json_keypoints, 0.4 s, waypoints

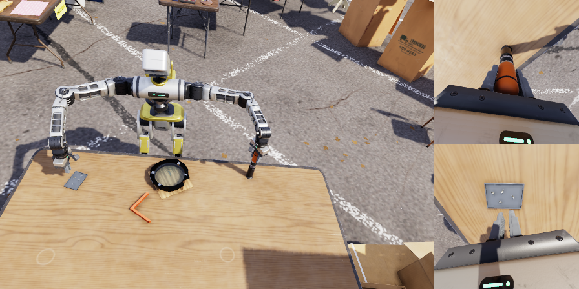R 477 -452 108, 1 0 -100, 100 -6 1, 11. L 400 575 180, 0 0 -100, -87 -50 0, 37. Base. Camera 1431 153 1396, -67 12 -73, 5 99 12
{"right": {"points": [476.7, -452.0, 227.6, 461.7, -450.9, 107.5, 493.0, -452.7, 107.6]}, "left": {"points": [400.4, 575.5, 300.0, 375.5, 560.9, 180.2, 424.5, 589.2, 179.9]}, "base": [0.0, 0.0, 0.000]}

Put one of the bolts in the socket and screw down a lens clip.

{"right": {"points": [479.0, -444.8, 220.2, 465.8, -437.7, 100.1, 493.0, -453.2, 100.3]}, "left": {"points": [400.4, 575.4, 300.0, 379.9, 563.4, 180.1, 420.2, 586.7, 179.9]}, "base": [0.0, -0.1, 0.000]}
